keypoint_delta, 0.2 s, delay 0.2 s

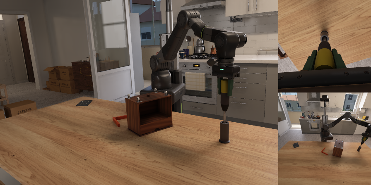R 365 266 1015, 0 100 0, -55 0 84, 38. Base. Camera 503, -2 23 97, 100 7 0

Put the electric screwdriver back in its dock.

R500546500480500531521501468 B500500500
